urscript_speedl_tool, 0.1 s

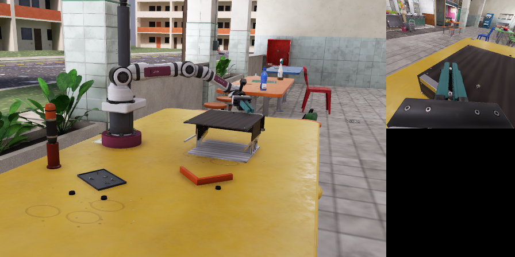R 250 273 1504, 18 19 -97, -98 -1 -19, 6. Camera 1193, 1 23 97, 100 -3 0

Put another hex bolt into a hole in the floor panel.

speedl(in_tool([-0.011, 0.000, 0.002, 0.00, 0.00, 0.00]), a=5)
rq_move(255)
